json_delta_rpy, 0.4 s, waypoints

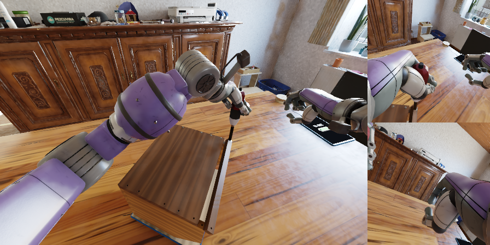R 538 -351 303, 52 13 -85, 85 0 52, 2, tips 18 34 107, 18 59 108, 6 43 74, -10 41 66. L 521 -202 328, -17 -67 -72, -98 17 7, 0, tips 16 -41 122, 25 -47 125, 6 -46 121, -11 -43 54. Base. Head -3 38. Camera 171 -4 567, 78 -4 -62, -5 -100 0

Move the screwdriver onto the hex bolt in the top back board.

{"right": {"position": {"x": 0.9, "y": 0.1, "z": -0.4}, "thumb": {"thumb_x": 0.1, "thumb_y": -0.5, "thumb_z": 0.0}, "index": {"index_x": -0.1, "index_y": -0.5, "index_z": -0.1}, "middle": {"middle_x": 0.0, "middle_y": 0.0, "middle_z": 0.1}, "ring": {"ring_x": 0.0, "ring_y": 0.0, "ring_z": 0.1}}, "left": {"position": {"x": 1.0, "y": 1.1, "z": -0.1}, "rotation": {"roll": 0.5, "pitch": 0.0, "yaw": 0.0}, "thumb": {"thumb_x": 0.2, "thumb_y": -26.3, "thumb_z": -13.0}, "index": {"index_x": -6.2, "index_y": 14.8, "index_z": -6.6}, "middle": {"middle_x": -2.3, "middle_y": 15.6, "middle_z": -13.7}, "ring": {"ring_x": 0.3, "ring_y": -0.5, "ring_z": 1.4}}, "base": {"forward": -0.1, "left": 0.1, "turn_left": 0.0}}
